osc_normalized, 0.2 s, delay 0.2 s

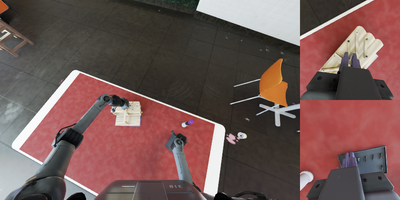R 185 -273 18, -14 -16 -98, -76 65 0, 2. L 508 197 170, 17 -27 -95, -87 -50 -1, 13. Base. Head 0 69. Camera 216 0 1050, 36 0 -93, 0 -100 0

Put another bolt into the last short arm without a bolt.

[0.042, 0.034, 0.132, 0.019, -0.128, 0.040, 1.00, -0.010, -0.028, 0.089, -0.028, -0.035, -0.033, 0.72, 0.000, 0.000, 0.000, 0.000, 0.000]
